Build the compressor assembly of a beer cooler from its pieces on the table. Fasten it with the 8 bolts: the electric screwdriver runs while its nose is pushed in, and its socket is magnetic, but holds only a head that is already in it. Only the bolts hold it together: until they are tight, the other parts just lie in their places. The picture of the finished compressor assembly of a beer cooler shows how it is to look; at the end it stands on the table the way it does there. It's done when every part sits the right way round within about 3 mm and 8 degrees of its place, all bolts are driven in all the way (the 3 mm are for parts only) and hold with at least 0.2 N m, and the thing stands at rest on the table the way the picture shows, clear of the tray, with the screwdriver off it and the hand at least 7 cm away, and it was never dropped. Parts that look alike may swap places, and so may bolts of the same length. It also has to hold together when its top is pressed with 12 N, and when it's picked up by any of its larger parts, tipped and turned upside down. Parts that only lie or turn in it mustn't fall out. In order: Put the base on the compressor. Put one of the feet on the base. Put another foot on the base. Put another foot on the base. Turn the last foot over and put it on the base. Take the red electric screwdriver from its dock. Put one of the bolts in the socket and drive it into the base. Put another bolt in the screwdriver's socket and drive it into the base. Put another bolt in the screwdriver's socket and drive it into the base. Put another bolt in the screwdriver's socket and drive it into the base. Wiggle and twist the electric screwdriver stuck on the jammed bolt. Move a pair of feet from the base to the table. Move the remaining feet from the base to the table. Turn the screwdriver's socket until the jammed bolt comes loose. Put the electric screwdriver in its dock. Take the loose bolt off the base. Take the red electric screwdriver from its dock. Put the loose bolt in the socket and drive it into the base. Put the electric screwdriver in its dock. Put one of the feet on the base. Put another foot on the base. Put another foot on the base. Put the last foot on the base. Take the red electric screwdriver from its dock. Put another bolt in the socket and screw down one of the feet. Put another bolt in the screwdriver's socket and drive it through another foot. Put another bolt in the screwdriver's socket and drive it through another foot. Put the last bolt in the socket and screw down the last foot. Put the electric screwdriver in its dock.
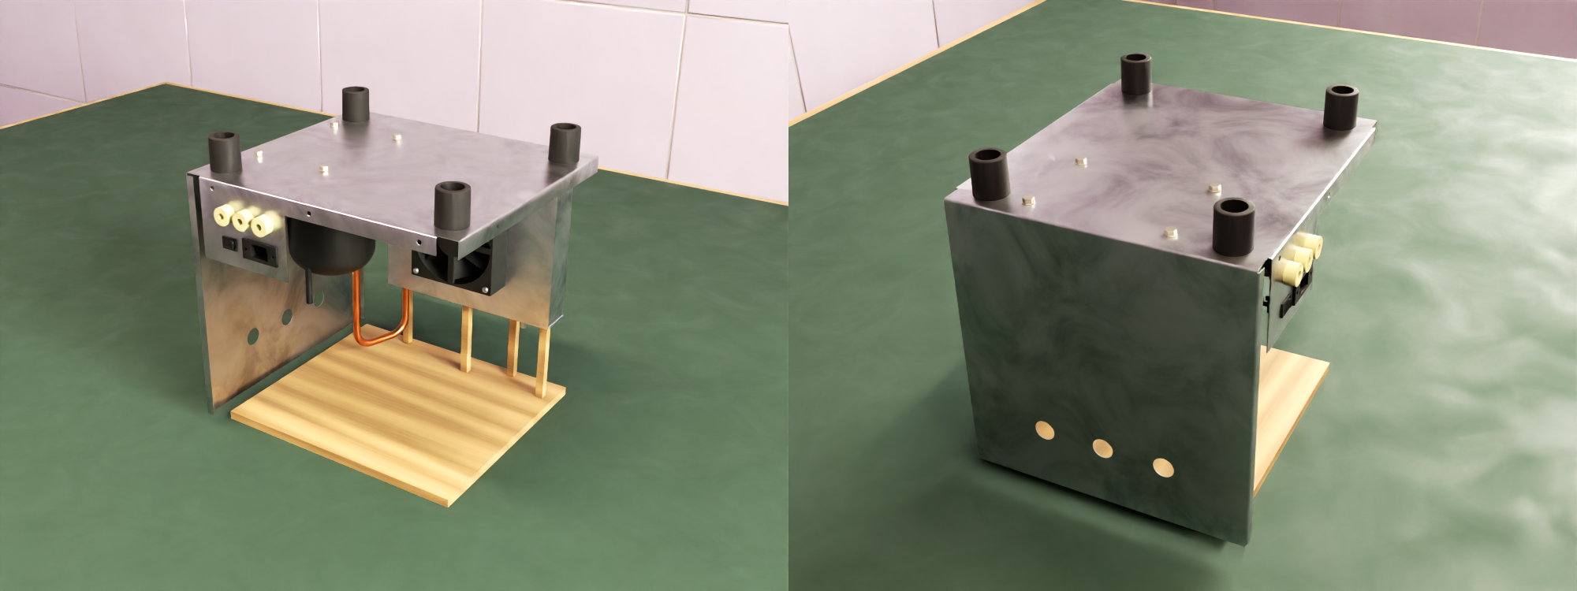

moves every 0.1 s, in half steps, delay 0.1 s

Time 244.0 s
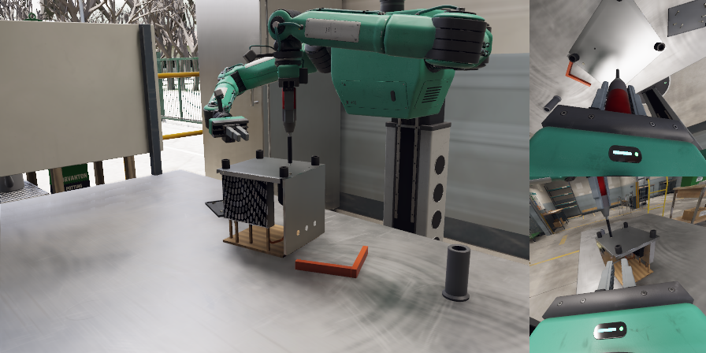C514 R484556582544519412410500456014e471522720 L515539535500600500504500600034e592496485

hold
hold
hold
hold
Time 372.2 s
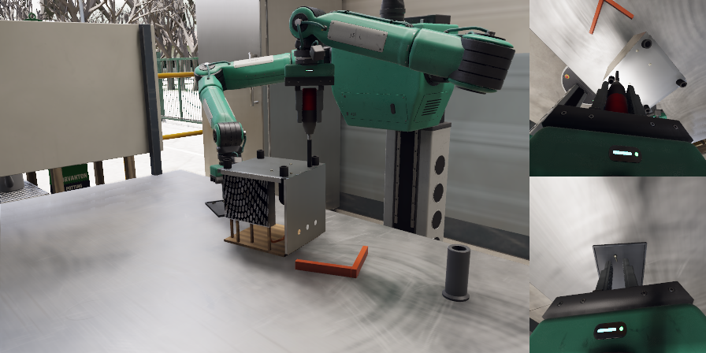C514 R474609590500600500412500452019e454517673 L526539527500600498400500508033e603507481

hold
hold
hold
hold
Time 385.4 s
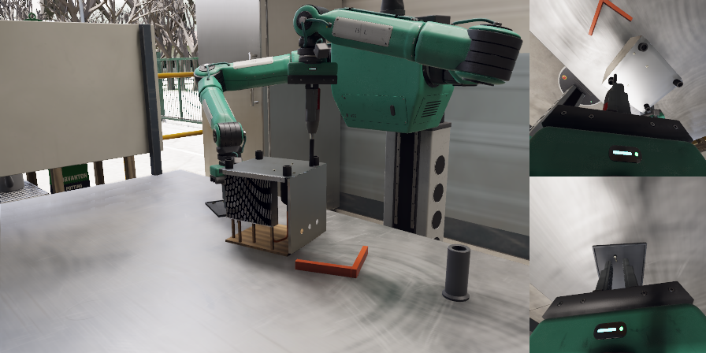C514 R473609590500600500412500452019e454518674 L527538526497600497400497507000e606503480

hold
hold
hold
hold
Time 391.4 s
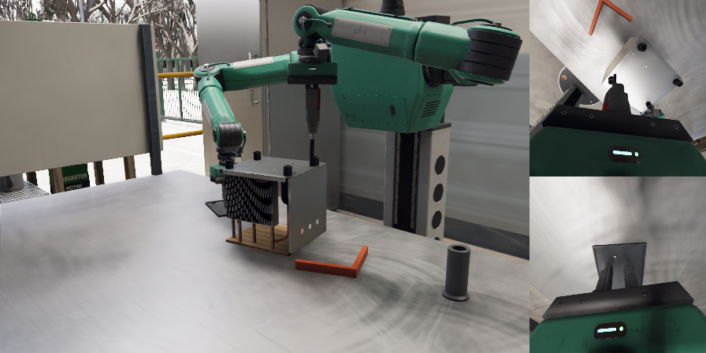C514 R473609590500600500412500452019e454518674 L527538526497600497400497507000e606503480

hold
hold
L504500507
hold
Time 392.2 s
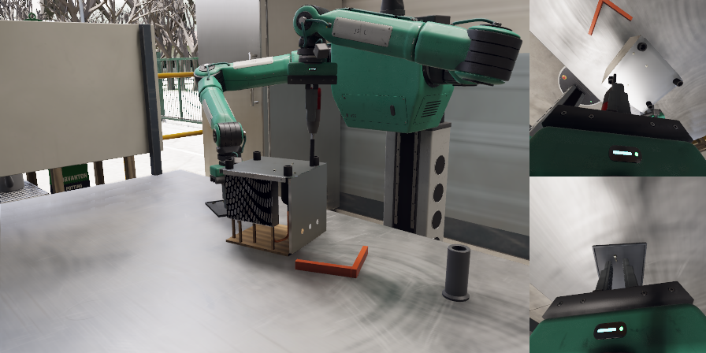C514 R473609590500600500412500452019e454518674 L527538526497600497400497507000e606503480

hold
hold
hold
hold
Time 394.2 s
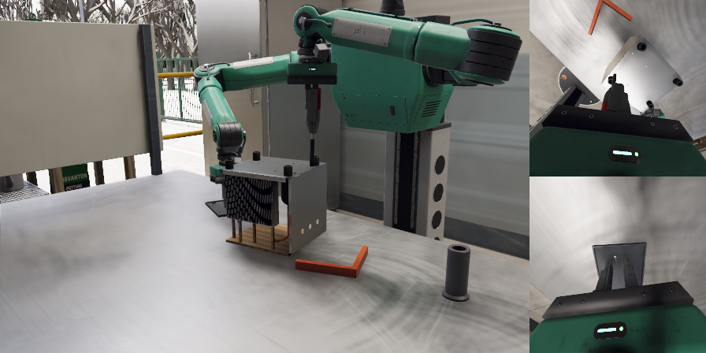C514 R473609590500600500412500452019e454518674 L527538526497600497400497507000e606503480

hold
hold
hold
hold
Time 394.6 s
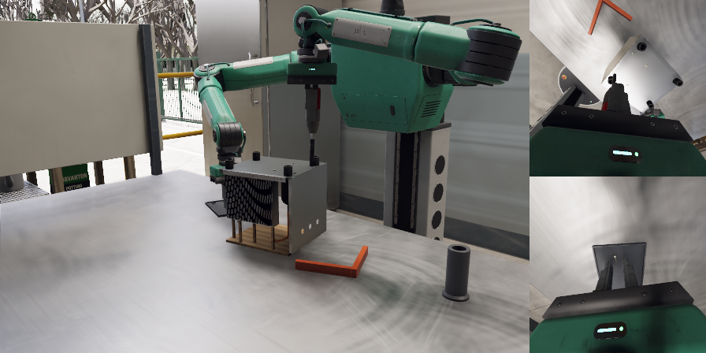C514 R473609590500600500412500452019e454518674 L527538526497600497400497507000e606503480

hold
hold
hold
hold
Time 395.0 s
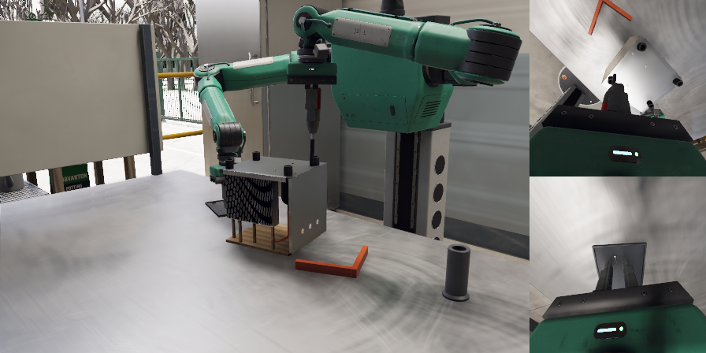C514 R473609590500600500412500452019e454518674 L527538526497600497400497507000e606503480

hold
hold
hold
hold
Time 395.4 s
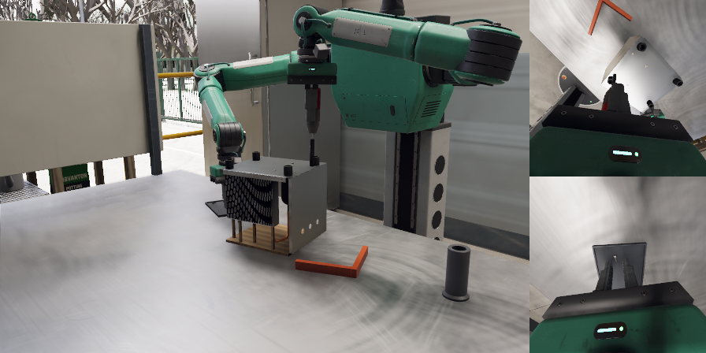C514 R473609590500600500412500452019e454518674 L527538526497600497400497507000e606503480

hold
hold
hold
hold
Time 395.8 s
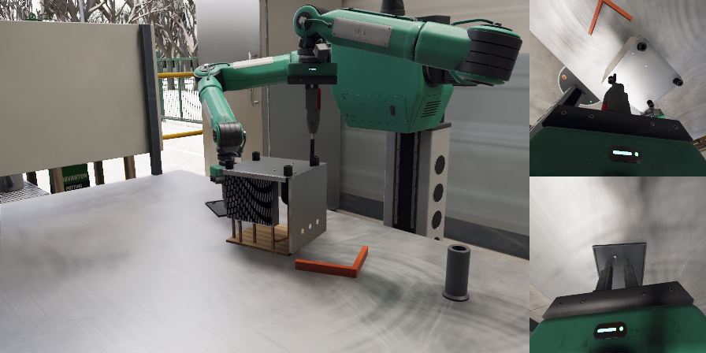C514 R473609590500600500412500452019e454518674 L527538526497600497400497507000e606503480

hold
hold
hold
hold
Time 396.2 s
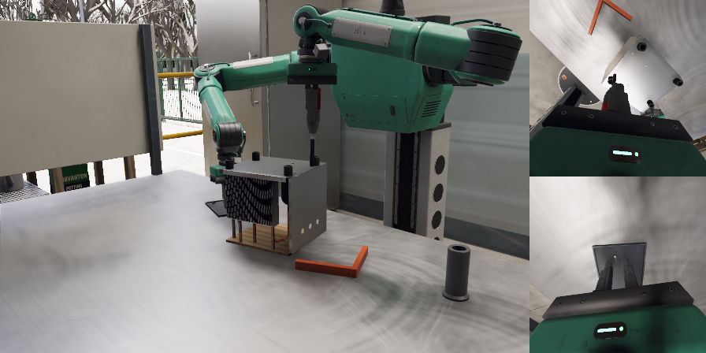C514 R473609590500600500412500452019e454518674 L527538526497600497400497507000e606503480

hold
hold
hold
hold
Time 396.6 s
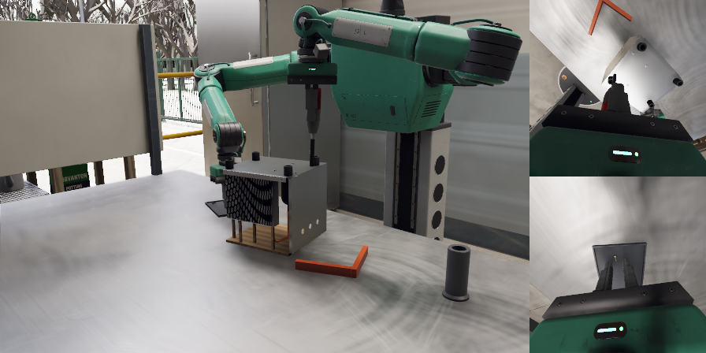C514 R473609590500600500412500452019e454518674 L527538526497600497400497507000e606503480

hold
hold
hold
hold
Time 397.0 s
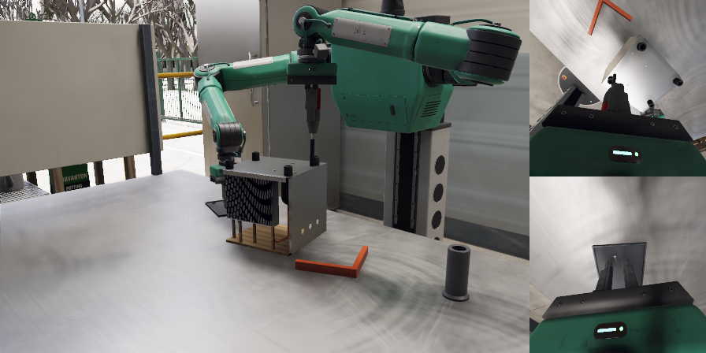C514 R473609590500600500412500452019e454518674 L527538526497600497400497507000e606503480

hold
hold
hold
hold
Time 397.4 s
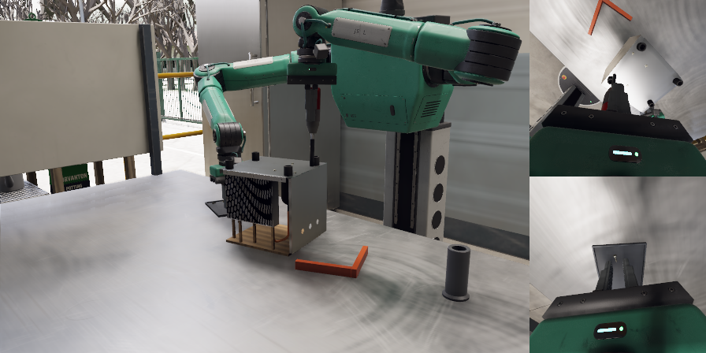C514 R473609590500600500412500452019e454518674 L527538526497600497400497507000e606503480

hold
hold
hold
hold
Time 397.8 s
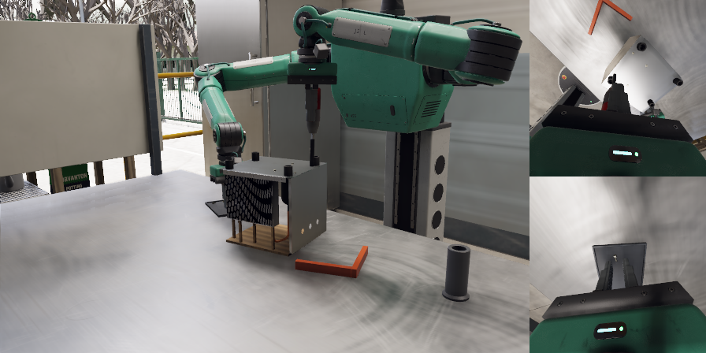C514 R473609590500600500412500452019e454518674 L527538526497600497400497507000e606503480

hold
hold
hold
hold
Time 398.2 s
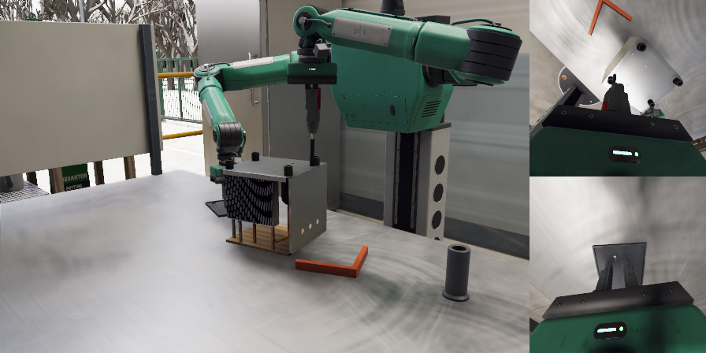C514 R473609590500600500412500452019e454518674 L527538526497600497400497507000e606503480

hold
hold
hold
hold
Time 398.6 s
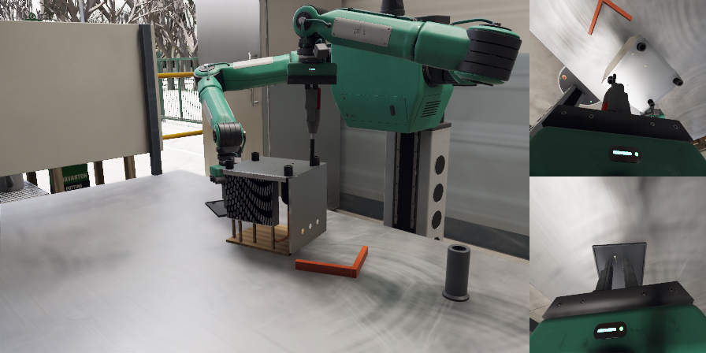C514 R473609590500600500412500452019e454518674 L527538526497600497400497507000e606503480

R501494501
R501498501 L501498501500500500500
hold
hold
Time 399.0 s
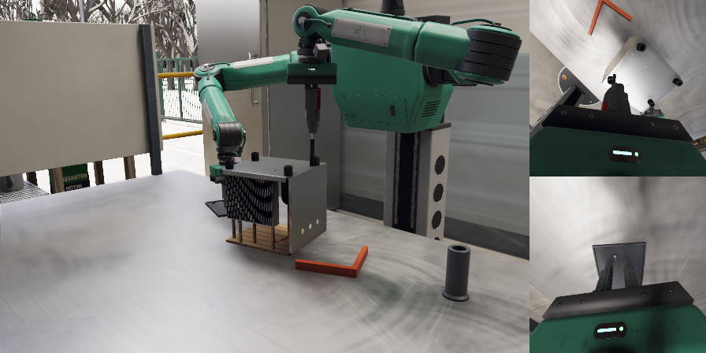C514 R473609590500600500412500452019e454518674 L526538526497600497400497507000e606503480

hold
hold
hold
hold
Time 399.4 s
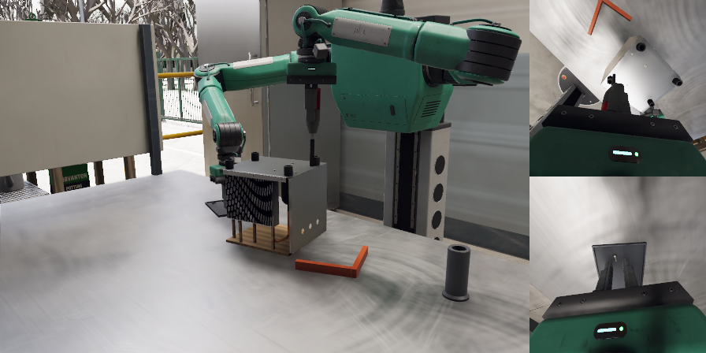C514 R473609590500600500412500452019e454518674 L526538526497600497400497507000e606503480

R503502500
hold
R501502501
R501502501
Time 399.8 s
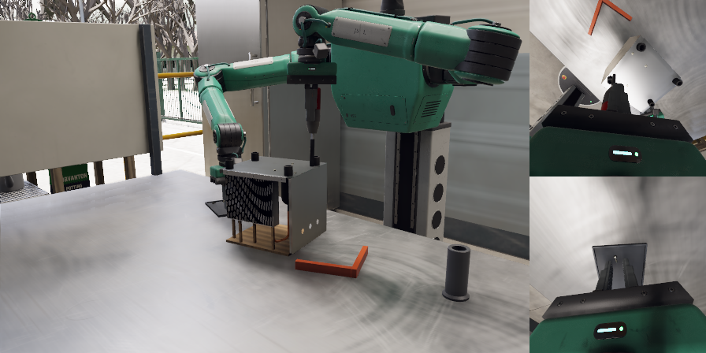C514 R473610590500600500412500452019e454518673 L526538526497600497400497507000e606503480

R501504501
hold
R501500501
hold
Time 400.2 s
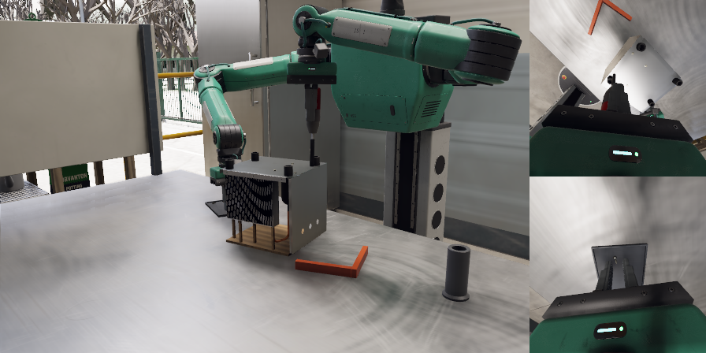C514 R473611590500600500412500452019e454519673 L526538526497600497400497507000e606503480

hold
hold
hold
hold
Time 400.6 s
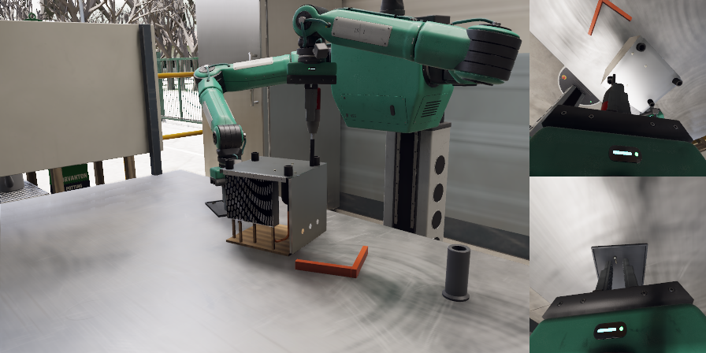C514 R473611590500600500412500452019e454519673 L526538526497600497400497507000e606503480

R501500501
R501502501
R501504501
R501504501
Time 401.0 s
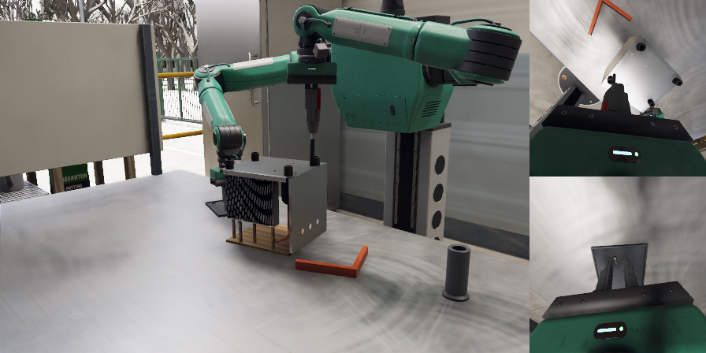C514 R473611590500600500412500452019e454519673 L526538526497600497400497507000e606503480

R501504501
hold
hold
hold
